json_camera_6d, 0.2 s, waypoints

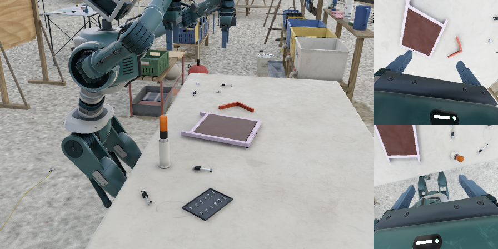R -51 -301 1391, -1 91 41, -17 41 -90, 110. L 173 -369 1687, -1 91 41, 17 -40 90, 110. Base. Camera 738, 1 -91 -41
{"right": {"position": [-0.051, -0.301, 1.391], "rotation": [0.985, 0.079, -0.155, -0.173, 0.406, -0.897], "gripper": 0.110}, "left": {"position": [0.173, -0.369, 1.687], "rotation": [-0.985, -0.077, 0.153, 0.171, -0.403, 0.899], "gripper": 0.110}, "base": [0.000, 0.000, 0.000]}

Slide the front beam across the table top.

{"right": {"position": [-0.052, -0.303, 1.392], "rotation": [0.985, 0.077, -0.155, -0.173, 0.404, -0.898], "gripper": 0.110}, "left": {"position": [0.172, -0.370, 1.688], "rotation": [-0.985, -0.076, 0.154, 0.171, -0.402, 0.900], "gripper": 0.110}, "base": [0.016, -0.012, 0.000]}
